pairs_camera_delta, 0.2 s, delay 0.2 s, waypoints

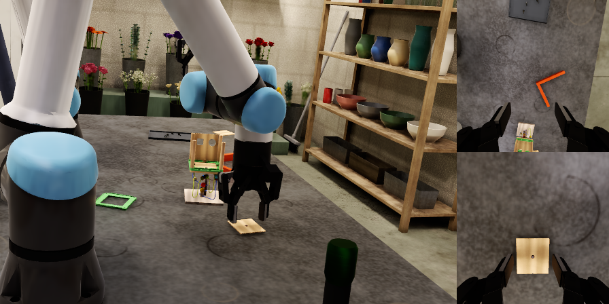R 40 122 1106, -6 98 17, -90 2 -43, 61. L -80 -217 1489, -10 96 27, 96 2 29, 69. Camera 439, 10 -96 -26

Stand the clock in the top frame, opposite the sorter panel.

R: position x=+0 y=+8 z=+0 rotation rx=-7.8 ry=+0.4 rz=-4.2 | L: position x=+0 y=+0 z=+0 rotation rx=-0.5 ry=+0.0 rz=+0.4
